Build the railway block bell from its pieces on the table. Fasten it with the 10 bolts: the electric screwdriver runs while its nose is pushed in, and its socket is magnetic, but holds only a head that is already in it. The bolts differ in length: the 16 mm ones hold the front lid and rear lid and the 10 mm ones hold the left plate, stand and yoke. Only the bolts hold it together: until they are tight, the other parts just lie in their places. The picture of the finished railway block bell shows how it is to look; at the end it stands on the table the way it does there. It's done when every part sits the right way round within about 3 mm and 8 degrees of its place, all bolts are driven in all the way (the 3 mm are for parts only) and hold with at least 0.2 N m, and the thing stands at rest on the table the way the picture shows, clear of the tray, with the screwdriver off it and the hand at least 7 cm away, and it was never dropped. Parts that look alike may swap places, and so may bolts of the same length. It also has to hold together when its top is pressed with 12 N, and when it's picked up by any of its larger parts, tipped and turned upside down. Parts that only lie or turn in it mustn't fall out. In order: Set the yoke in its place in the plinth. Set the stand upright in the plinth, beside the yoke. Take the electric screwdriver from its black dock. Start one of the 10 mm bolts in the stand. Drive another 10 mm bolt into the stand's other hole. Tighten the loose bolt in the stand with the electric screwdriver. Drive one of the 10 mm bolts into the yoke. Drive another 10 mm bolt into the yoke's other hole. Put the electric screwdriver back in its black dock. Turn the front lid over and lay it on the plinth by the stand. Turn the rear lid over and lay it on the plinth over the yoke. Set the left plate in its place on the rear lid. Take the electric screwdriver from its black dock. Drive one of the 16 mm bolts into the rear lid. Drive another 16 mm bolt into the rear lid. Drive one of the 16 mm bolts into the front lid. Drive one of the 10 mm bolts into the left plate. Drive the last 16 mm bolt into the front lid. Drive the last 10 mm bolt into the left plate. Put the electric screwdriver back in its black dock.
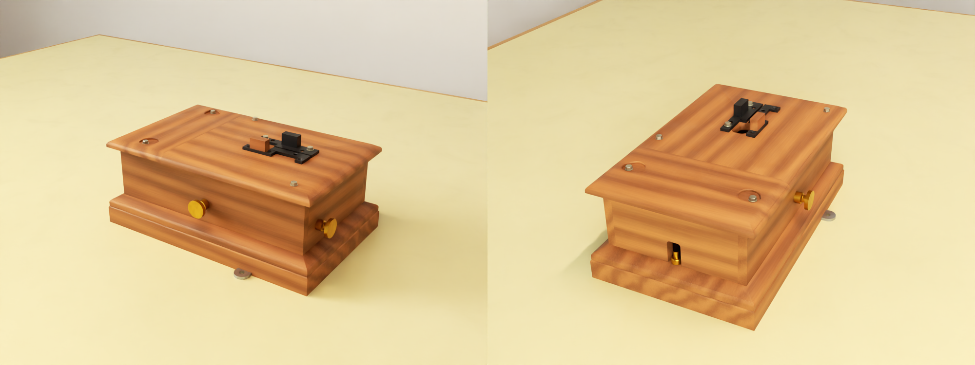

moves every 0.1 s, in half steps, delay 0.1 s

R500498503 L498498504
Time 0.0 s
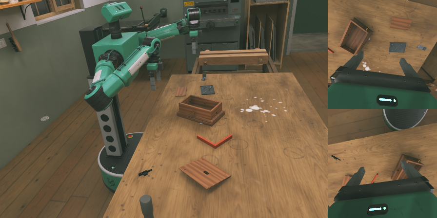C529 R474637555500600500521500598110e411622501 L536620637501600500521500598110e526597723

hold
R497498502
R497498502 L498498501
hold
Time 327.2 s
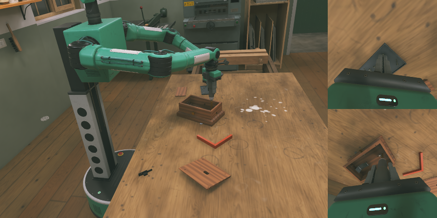C529 R550661571501600501547500412036e483592506 L564705662500600500413500451002e497609713

hold
hold
hold
hold
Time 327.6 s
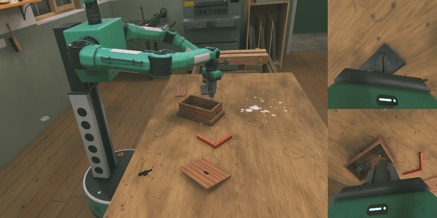C529 R550661571501600501547500412036e483592506 L564705662500600500413500451002e497609713

hold
hold
hold
hold
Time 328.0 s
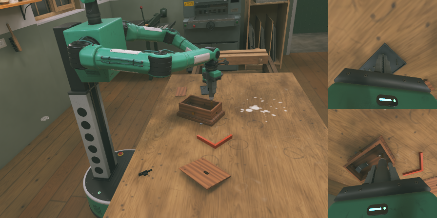C529 R550661571501600501547500412036e483592506 L564705662500600500413500451002e497609713

hold
hold
hold
R496504498
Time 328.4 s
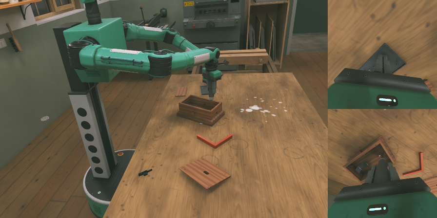C529 R550661571501600501547500412036e483592506 L564705662500600500413500451002e497609713

R497502500
R499496498
R498490497
R496482498
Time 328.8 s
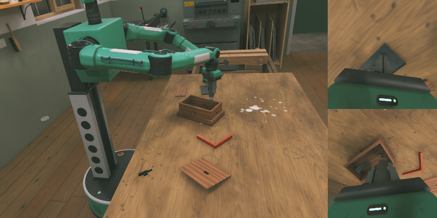C529 R550660571501600500547500412036e483592506 L564705662500600500413500451002e497609713

R497470500
R497458502
R493460505
R486472508
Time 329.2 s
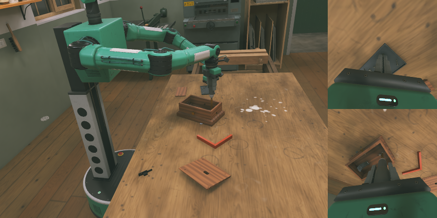C529 R550656571501600501547500412036e483590505 L564705662500600500413500451002e497609713

R481484511499500498500
R481494511
R484496509
R489496505
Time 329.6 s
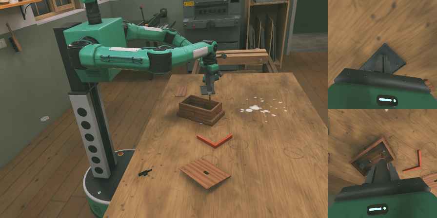C529 R547653573501600500547499412036e483588505 L564705662500600500413500451002e497609713

hold
R497496500
hold
hold
hold
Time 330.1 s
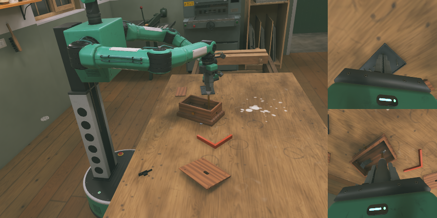C529 R547653574501600500547499412036e483588505 L564705662500600500413500451002e497609713

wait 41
R496498498
R494500499
R494504499
R496506501
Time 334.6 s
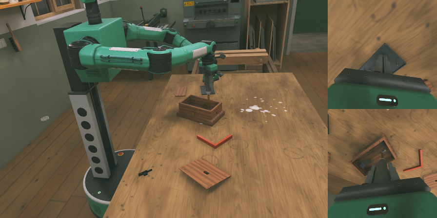C529 R546653574501600500547499412036e483588505 L564705662500600500413500451002e497609713

R497506500
R498506497
R498506497
R498508497
